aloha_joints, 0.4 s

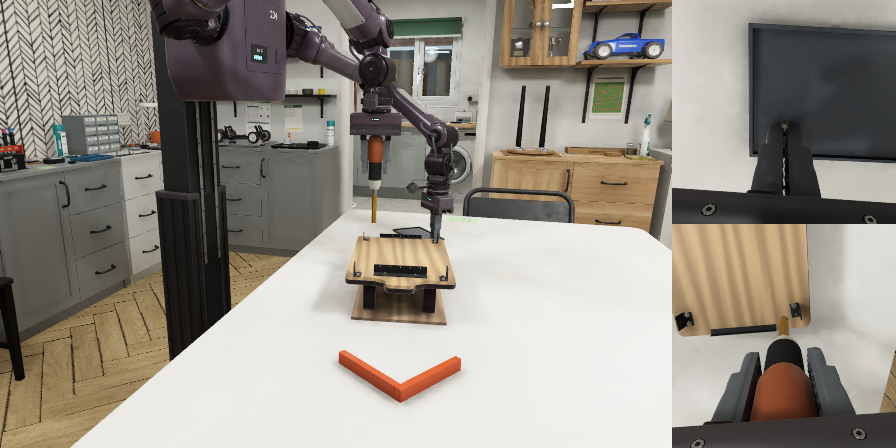R joints 108 13 -118 103 -63 12 73, 428 -24 250, 1 -1 -100, -96 -28 0, 35. L joints 61 44 -96 63 -56 -7 150, 498 335 15, 0 0 -100, -66 75 0, 2. Torso joints 833. Base. Camera 778 -1045 395, -39 89 -25, 92 40 1
[1.059, 0.763, -1.681, 1.107, -0.986, -0.129, 2.621, 0.02, 1.893, 0.222, -2.068, 1.804, -1.100, 0.203, 1.270, 0.31, 0.833, 0.000, 0.000, 0.000]

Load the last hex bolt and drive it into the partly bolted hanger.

[1.074, 0.795, -1.677, 1.159, -0.991, -0.137, 2.600, 0.00, 1.895, 0.223, -2.066, 1.806, -1.101, 0.204, 1.271, 0.00, 0.833, 0.000, 0.000, 0.000]
